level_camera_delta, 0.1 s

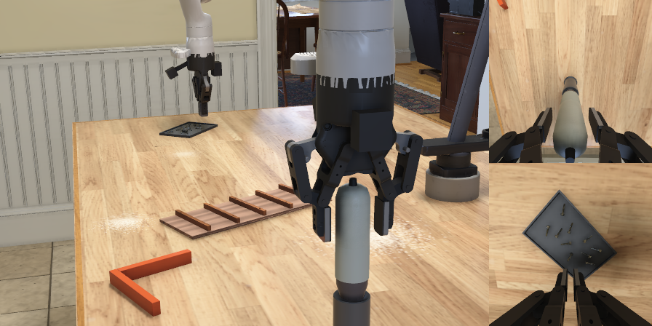R -124 387 1970, 0 100 0, -30 0 95, 8. L 103 257 707, 0 100 0, 97 0 23, 55. Camera 450, -1 27 96, 100 3 0

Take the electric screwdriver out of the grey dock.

R499500509500481500501 L500500500500500500468
